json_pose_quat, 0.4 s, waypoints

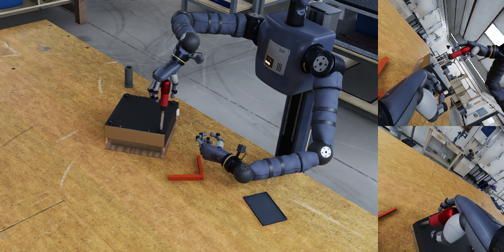R 641 -29 260, 3 5 -100, 100 -9 2, 52, tips 15 13 125, 23 80 126, 6 81 125, -10 40 66, -21 40 59. L 518 96 132, -45 -88 17, -89 46 0, 3, tips 18 -34 106, 18 -60 108, 6 -43 74, -10 -40 66, -21 -39 60. Base. Camera 1475 1273 1152, -49 -67 -55, -83 56 6
{"right": {"position": [0.641, -0.029, 0.260], "rotation": [0.009, -0.738, -0.674, -0.028], "gripper": 0.052, "thumb": [0.015, 0.013, 0.125], "index": [0.023, 0.080, 0.126], "middle": [0.006, 0.081, 0.125], "ring": [-0.010, 0.040, 0.066], "little": [-0.021, 0.040, 0.059]}, "left": {"position": [0.518, 0.096, 0.132], "rotation": [0.652, 0.337, -0.550, 0.398], "gripper": 0.003, "thumb": [0.018, -0.034, 0.106], "index": [0.018, -0.060, 0.108], "middle": [0.006, -0.043, 0.074], "ring": [-0.010, -0.040, 0.066], "little": [-0.021, -0.039, 0.060]}, "base": [0.000, 0.000, 0.000]}

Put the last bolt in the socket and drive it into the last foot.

{"right": {"position": [0.640, -0.027, 0.260], "rotation": [0.026, -0.866, -0.499, -0.032], "gripper": 0.053, "thumb": [0.015, 0.014, 0.125], "ring": [-0.010, 0.040, 0.065], "little": [-0.021, 0.039, 0.059]}, "left": {"position": [0.518, 0.095, 0.132], "little": [-0.021, -0.039, 0.059]}}
